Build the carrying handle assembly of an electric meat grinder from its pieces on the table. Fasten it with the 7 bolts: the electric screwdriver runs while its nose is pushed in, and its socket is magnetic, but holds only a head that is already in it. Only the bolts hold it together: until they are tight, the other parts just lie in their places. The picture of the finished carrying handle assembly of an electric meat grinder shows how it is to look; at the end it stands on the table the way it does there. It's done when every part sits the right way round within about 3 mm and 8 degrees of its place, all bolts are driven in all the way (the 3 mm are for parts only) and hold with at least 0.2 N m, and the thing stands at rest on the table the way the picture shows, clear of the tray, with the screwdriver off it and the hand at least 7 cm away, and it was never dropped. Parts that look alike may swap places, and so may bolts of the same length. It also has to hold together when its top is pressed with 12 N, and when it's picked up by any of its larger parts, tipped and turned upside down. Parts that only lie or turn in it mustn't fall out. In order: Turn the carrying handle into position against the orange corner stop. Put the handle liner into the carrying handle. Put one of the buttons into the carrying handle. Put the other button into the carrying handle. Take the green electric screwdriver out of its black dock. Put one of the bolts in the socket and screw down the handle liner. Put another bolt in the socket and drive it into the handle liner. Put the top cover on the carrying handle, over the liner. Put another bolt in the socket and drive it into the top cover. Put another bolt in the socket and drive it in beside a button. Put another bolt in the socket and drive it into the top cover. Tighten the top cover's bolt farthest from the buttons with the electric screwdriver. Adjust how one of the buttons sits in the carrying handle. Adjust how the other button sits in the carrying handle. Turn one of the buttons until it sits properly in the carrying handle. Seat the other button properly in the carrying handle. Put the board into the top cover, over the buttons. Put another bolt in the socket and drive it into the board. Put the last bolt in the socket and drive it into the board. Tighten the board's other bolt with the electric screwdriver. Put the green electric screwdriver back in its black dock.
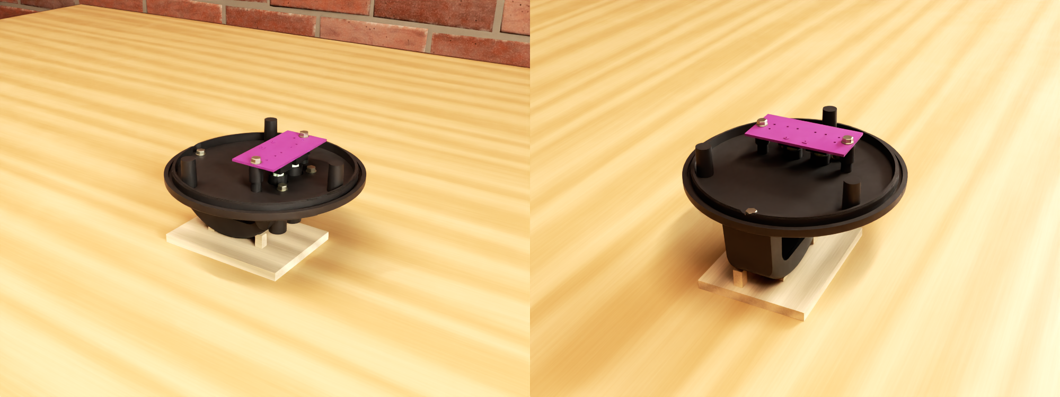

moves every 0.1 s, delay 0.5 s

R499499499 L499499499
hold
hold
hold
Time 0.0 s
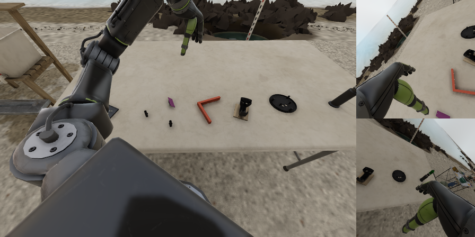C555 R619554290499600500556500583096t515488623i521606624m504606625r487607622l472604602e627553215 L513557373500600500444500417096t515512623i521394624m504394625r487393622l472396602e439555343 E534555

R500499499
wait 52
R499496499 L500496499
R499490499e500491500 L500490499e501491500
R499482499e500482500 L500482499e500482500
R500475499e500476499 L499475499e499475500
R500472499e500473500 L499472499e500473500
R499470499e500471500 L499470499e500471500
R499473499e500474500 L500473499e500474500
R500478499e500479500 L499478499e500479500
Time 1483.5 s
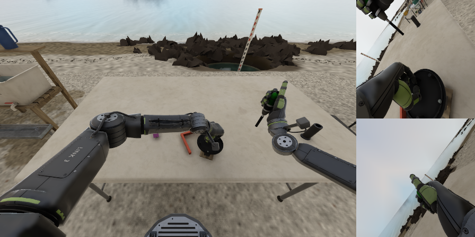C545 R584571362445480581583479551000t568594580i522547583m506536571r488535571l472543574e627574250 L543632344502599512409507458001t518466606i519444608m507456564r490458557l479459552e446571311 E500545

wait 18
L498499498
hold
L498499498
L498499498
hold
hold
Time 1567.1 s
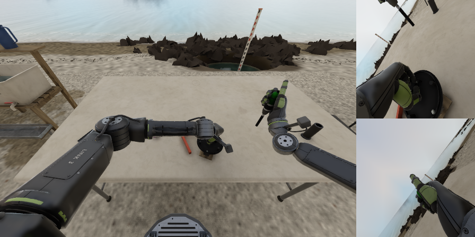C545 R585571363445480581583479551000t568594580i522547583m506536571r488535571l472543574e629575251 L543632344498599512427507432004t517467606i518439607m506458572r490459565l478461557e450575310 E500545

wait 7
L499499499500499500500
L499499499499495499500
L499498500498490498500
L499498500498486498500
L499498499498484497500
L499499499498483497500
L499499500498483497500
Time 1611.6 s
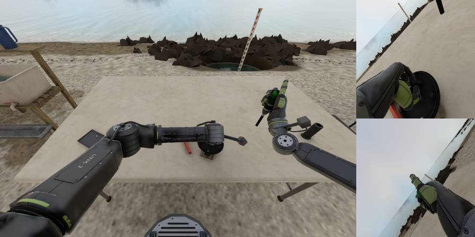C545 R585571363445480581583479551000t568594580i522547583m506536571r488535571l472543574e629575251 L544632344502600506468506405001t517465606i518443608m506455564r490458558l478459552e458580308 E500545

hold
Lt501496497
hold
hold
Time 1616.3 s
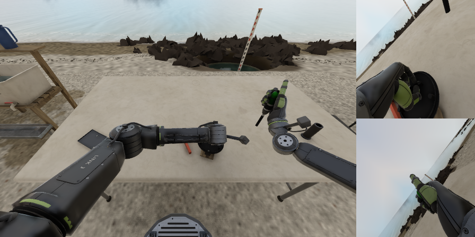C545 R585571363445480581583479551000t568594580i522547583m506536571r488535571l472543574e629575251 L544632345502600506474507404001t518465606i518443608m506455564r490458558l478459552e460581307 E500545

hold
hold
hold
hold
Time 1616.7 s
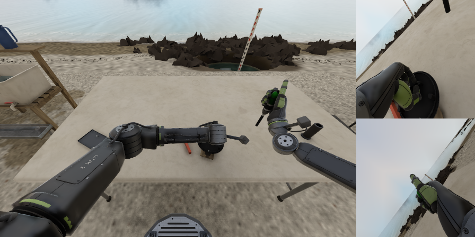C545 R585571363445480581583479551000t568594580i522547583m506536571r488535571l472543574e629575251 L544632345502600506474507404001t518466606i518444608m506455564r490458558l478459552e460581307 E500545

hold
hold
hold
hold
hold
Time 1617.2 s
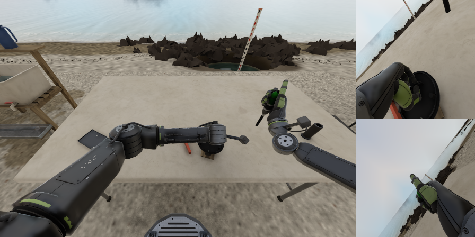C545 R585571363445480581583479551000t568594580i522547583m506536571r488535571l472543574e629575251 L544632345502600506474507404001t518466606i519444608m506455564r490458558l478459552e460581307 E500545

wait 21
L499498498
hold
L498498497t500496499i501505498
hold
L499499498i501505497
hold
Lt500496498
hold
hold
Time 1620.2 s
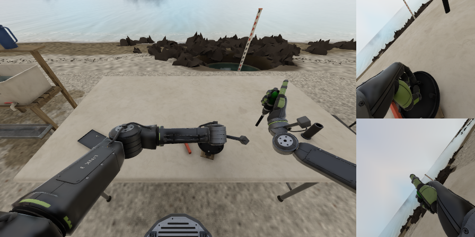C545 R585571363445480581583479551000t568594580i522547583m506536571r488535571l472543574e629575251 L544632344502600506474507404001t518465607i519444609m506455564r490458558l478459552e459581307 E500545

hold
hold
hold
hold
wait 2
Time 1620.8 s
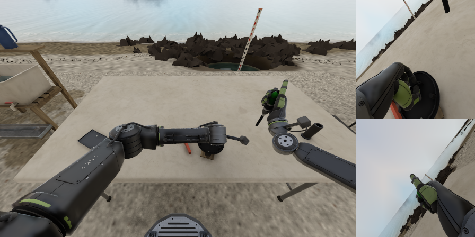C545 R585571363445480581583479551000t568594580i522547583m506536571r488535571l472543574e629575251 L544632345502600506474507404001t518465607i519444608m506455564r490458558l478459552e459581307 E500545

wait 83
L499498499
L499497499
hold
L498497499
L498497499
hold
L499498499
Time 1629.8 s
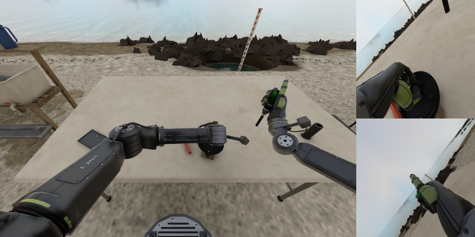C545 R585571363445480581583479551000t568594580i522547583m506536571r488535571l472543574e629575251 L544632344502600506474507404001t518466607i519444608m506455564r490458558l478459552e459581307 E500545

hold
hold
hold
hold
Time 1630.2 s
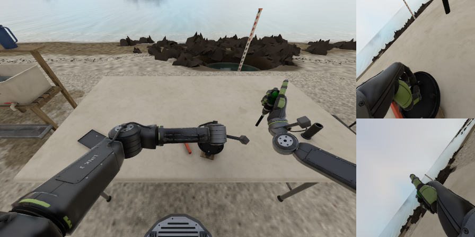C545 R585571363445480581583479551000t568594580i522547583m506536571r488535571l472543574e629575251 L544632345502600506474507404001t518466607i519444608m506455564r490458558l478459552e459580307 E500545

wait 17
Lt501496498
hold
hold
hold
hold
hold
hold
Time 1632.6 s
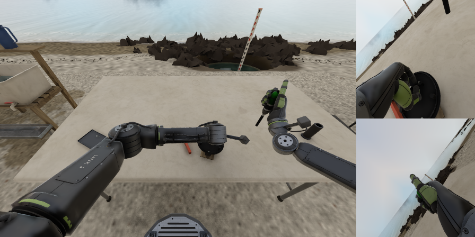C545 R585571363445480581583479551000t568594580i522547583m506536571r488535571l472543574e629575251 L544632345502600506474507404001t518466607i519444608m506455564r490458558l478459552e459580307 E500545

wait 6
Lt500496498
hold
hold
hold
hold
hold
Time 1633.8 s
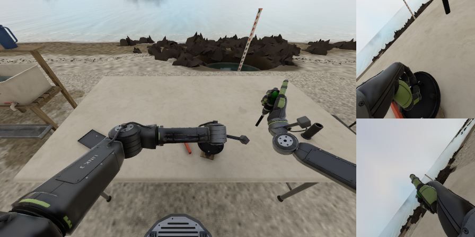C545 R585571363445480581583479551000t568594580i522547583m506536571r488535571l472543574e629575251 L544632345502600506474507404001t518466607i519444608m506455564r490458558l478459552e459580307 E500545

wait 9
L499499500
hold
L500498500
L500498501
Li501504498
hold
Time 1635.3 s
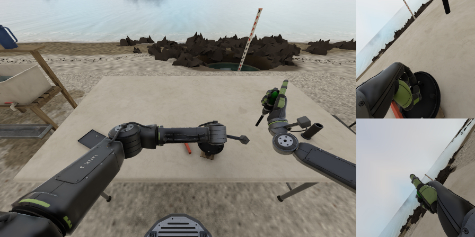C545 R585571363445480581583479551000t568594580i522547583m506536571r488535571l472543574e629575251 L544632345502600506474507404001t518466607i519444608m506455564r490458558l478459552e459580307 E500545

hold
hold
hold
hold
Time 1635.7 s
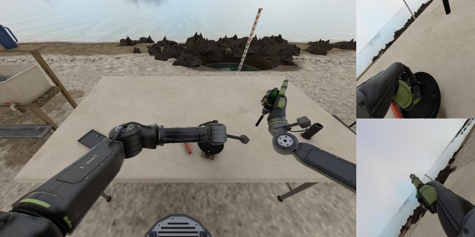C545 R585571363445480581583479551000t568594580i522547583m506536571r488535571l472543574e629575251 L544631345502600506474507404001t518466607i519444608m506455564r490458558l478459552e459580307 E500545

hold
hold
hold
hold
hold
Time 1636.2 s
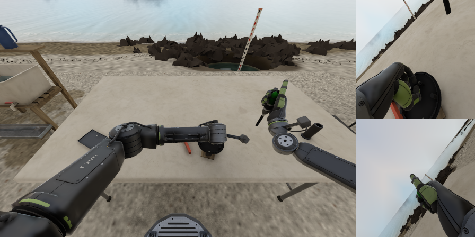C545 R585571363445480581583479551000t568594580i522547583m506536571r488535571l472543574e629575251 L544631345502600506474507404001t518466607i519444608m506455564r490458558l478459552e459580307 E500545

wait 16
Lt501495498
hold
hold
hold
hold
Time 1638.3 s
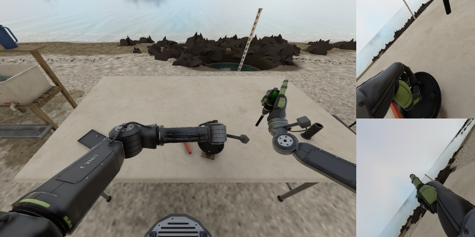C545 R585571363445480581583479551000t568594580i522547583m506536571r488535571l472543574e629575251 L544631345502600506474507404001t518466607i519444608m506455564r490458558l478459552e459580307 E500545

hold
hold
hold
hold
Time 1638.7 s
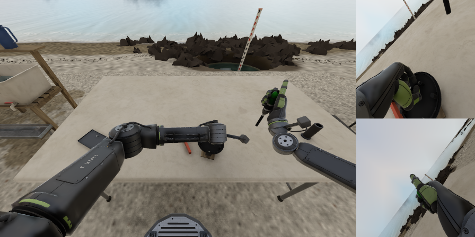C545 R585571363445480581583479551000t568594580i522547583m506536571r488535571l472543574e629575251 L544631345502600506474507404001t518466607i519444608m506455564r490458558l478459552e459580307 E500545

hold
hold
hold
hold
L499499499
L499499498
hold
L499499497
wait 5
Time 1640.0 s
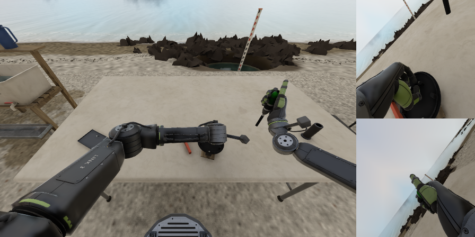C545 R585571363445480581583479551000t568594580i522547583m506536571r488535571l472543574e629575251 L544631345502600507474507404001t518466607i519444608m506455564r490458558l478459552e459580307 E500545

hold
hold
hold
hold
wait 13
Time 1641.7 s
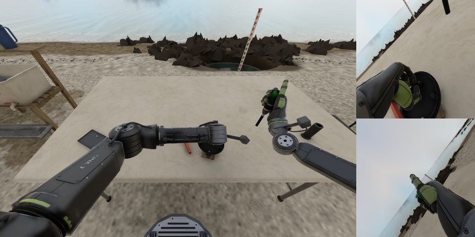C545 R585571363445480581583479551000t568594580i522547583m506536571r488535571l472543574e629575251 L544632345502600506474507404001t518465607i519444608m506455564r490458558l478459552e459580307 E500545

hold
hold
hold
hold
hold
hold
hold
hold
hold
Lt500495497
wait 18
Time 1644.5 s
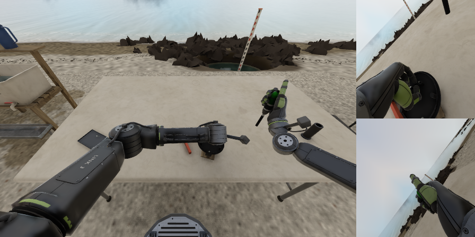C545 R585571363445480581583479551000t568594580i522547583m506536571r488535571l472543574e629575251 L544632345502600506474507404001t518465607i519444608m506455564r490458558l478459552e459580307 E500545

L498498499500499500500
L498498499500498500500
L499498499500497500500
L499499499500497500500
L499499499500497500500
L499499499500497500500
L499498499500497500500
L499498499501497500500
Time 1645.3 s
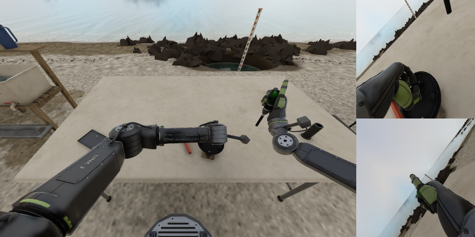C545 R585571363445480581583479551000t568594580i522547583m506536571r488535571l472543574e629575251 L544631345502600506477507403001t518465607i519444608m506455564r490458558l478459552e460580307 E500545

L499499498501497500500
L499499498500497500500
hold
hold
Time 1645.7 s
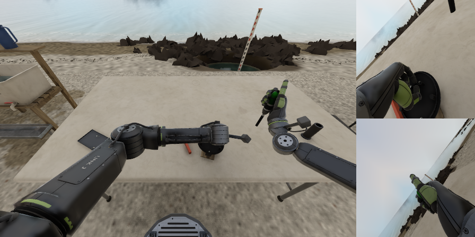C545 R585571363445480581583479551000t568594580i522547583m506536571r488535571l472543574e629575251 L544631345501600506481506402001t518465607i519444608m506455564r490458558l478459552e461581307 E500545

hold
hold
hold
hold
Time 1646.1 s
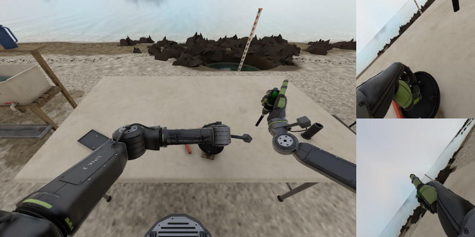C545 R585571363445480581583479551000t568594580i522547583m506536571r488535571l472543574e629575251 L544631344501600506485507401001t518465606i519444608m506455564r490458558l478459552e462581306 E500545

hold
hold
hold
hold
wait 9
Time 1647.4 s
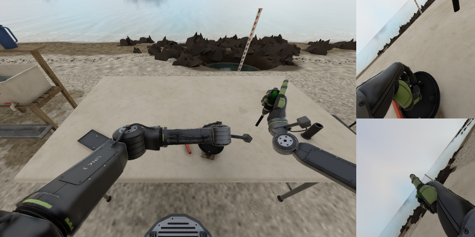C545 R585571363445480581583479551000t568594580i522547583m506536571r488535571l472543574e629575251 L544631344501600506485507401001t518465606i519444608m506455564r490458558l478459552e462581306 E500545

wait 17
L499499500
Le502496501
L499498500
hold
L499499500
L499499501
hold
Lt500496498
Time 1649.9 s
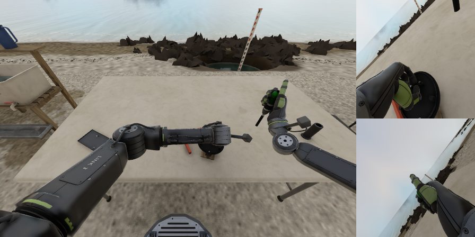C545 R585571363445480581583478551000t568594580i522547583m506536571r488535571l472543574e629575251 L544631345501600507485507401001t518465606i519444608m506455564r490458558l478459552e462580307 E500545

hold
hold
hold
hold
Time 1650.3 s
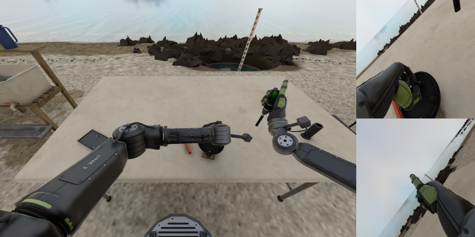C545 R585571363445480581583479551000t568594580i522547583m506536571r488535571l472543574e629575251 L544631345501600507485507401001t518465606i519444608m506455564r490458558l478459552e462580307 E500545

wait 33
L498499498
L498499497
hold
L499499497
hold
hold
hold
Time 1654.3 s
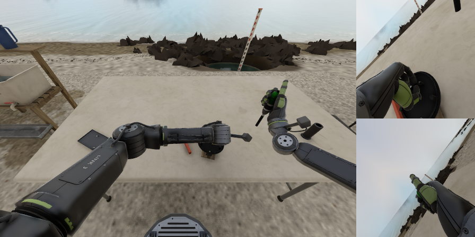C545 R585571363445480581583479551000t568594580i522547583m506536571r488535571l472543574e629575251 L543631345501600507485507401001t518465606i519444608m506455564r490458558l478459552e462580307 E500545

hold
hold
hold
hold
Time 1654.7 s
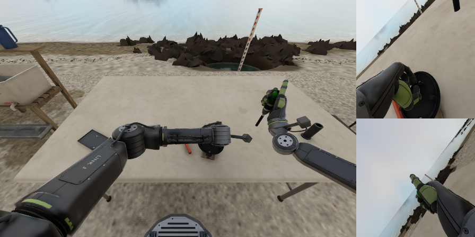C545 R585571363445480581583479551000t568594580i522547583m506536571r488535571l472543574e629575251 L543632344501600506485507401001t518465606i519444608m506455564r490458558l478459552e462580307 E500545

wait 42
L499499500
L500499500
L500499500
hold
L499498501
hold
hold
hold
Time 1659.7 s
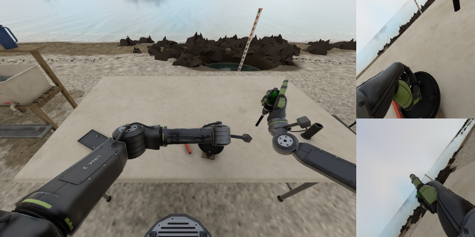C545 R585571363445480581583478551000t568594580i522547583m506536571r488535571l472543574e629575251 L544632345501600506485507401001t518465606i519444608m506455564r490458558l478459552e462580307 E500545

hold
hold
hold
hold
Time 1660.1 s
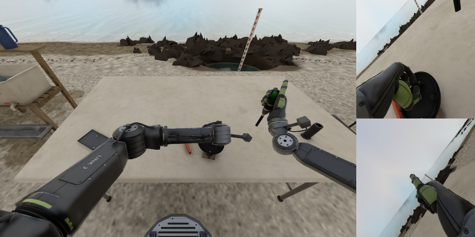C545 R585571363445480581583479551000t568594580i522547583m506536571r488535571l472543574e629575251 L544632345501600506485506401001t518465606i519444608m506455564r490458558l478459552e462580307 E500545

hold
hold
hold
hold
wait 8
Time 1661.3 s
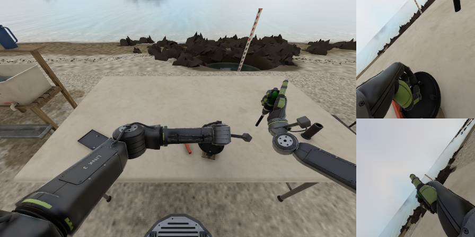C545 R585571363445480581583479551000t568594580i522547583m506536571r488535571l472543574e629575251 L544631345501600506485507401001t518465606i519444608m506455564r490458558l478459552e462580307 E500545

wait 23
L499499500
hold
L500498500
hold
L499498501
L499499501
hold
hold
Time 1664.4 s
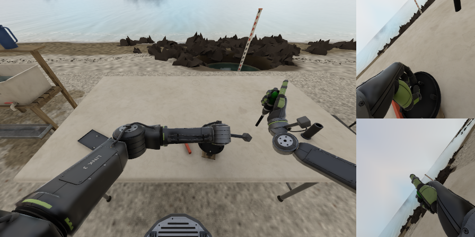C545 R585571363445480581583479551000t568594580i522547583m506536571r488535571l472543574e629575251 L544631345501600506485506401001t518465606i519444608m506455564r490458558l478459552e463580307 E500545

hold
Li500505497
hold
hold
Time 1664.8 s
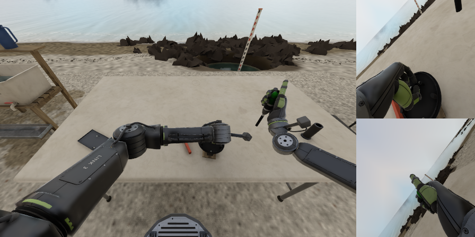C545 R585571363445480581583479551000t568594580i522547583m506536571r488535571l472543574e629575251 L544631346501600506485507401001t518465606i519444608m506455564r490458558l478459552e463580307 E500545

hold
hold
hold
hold
hold
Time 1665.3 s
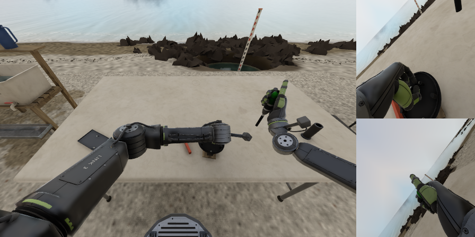C545 R585571363445480581583479551000t568594580i522547583m506536571r488535571l472543574e629575251 L544631346501600506485507401001t518466606i518444608m506455564r490458558l478459552e463580307 E500545

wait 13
Li501505497
hold
Lt500496499
hold
hold
hold
Lt501496498
hold
hold
hold
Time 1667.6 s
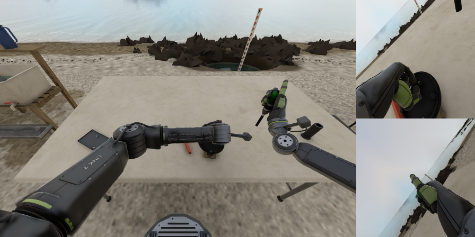C545 R585571363445480581583479551000t568594580i522547583m506536571r488535571l472543574e629575251 L544631346501600506485507401001t518466607i519444608m506455564r490458558l478459552e463580307 E500545

hold
hold
Lt500495498i501504498
hold
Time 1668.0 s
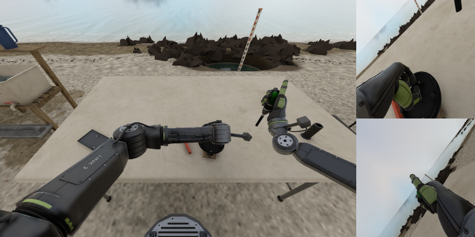C545 R585571363445480581583479551000t568594580i522547583m506536571r488535571l472543574e629575251 L544631346501600506485507401001t518466607i519444608m506455564r490458558l478459552e463580307 E500545

hold
hold
hold
hold
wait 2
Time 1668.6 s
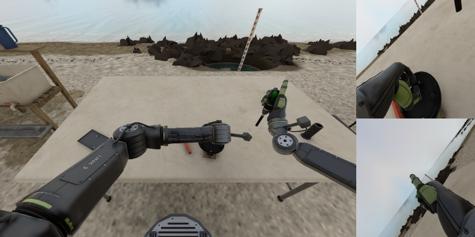C545 R585571363445480581583479551000t568594580i522547583m506536571r488535571l472543574e629575251 L544631346501600506485507401001t518466607i519444608m506455564r490458558l478459552e463580307 E500545

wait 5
L499498499
L499497498
hold
L499498498t500495497
L499498498
hold
hold
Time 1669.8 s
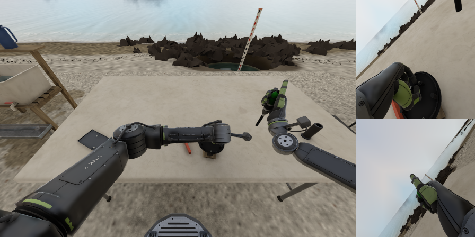C545 R585571363445480581583479551000t568594580i522547583m506536571r488535571l472543574e629575251 L544631346501600506485507401001t518466607i519444608m506455564r490458558l478459552e463580307 E500545

hold
hold
hold
hold
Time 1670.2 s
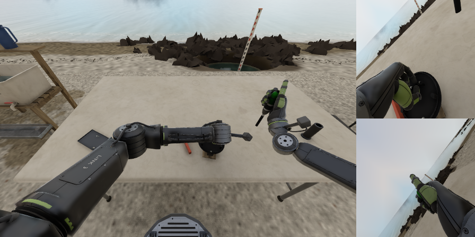C545 R585571363445480581583479551000t568594580i522547583m506536571r488535571l472543574e629575251 L544631346501600507485507401001t518465607i519444608m506455564r490458558l478459552e463580307 E500545

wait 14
Li500504498
hold
hold
hold
hold
hold
hold
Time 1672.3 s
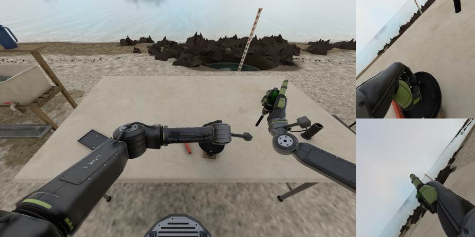C545 R585571363445480581583479551000t568594580i522547583m506536571r488535571l472543574e629575251 L544631346501600507485507401001t518465607i519444608m506455564r490458558l478459552e463580307 E500545

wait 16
L499498498500498500500
L499498498500497500500
L499499499500497500500
L499499499500497500500
L499499499500497500500
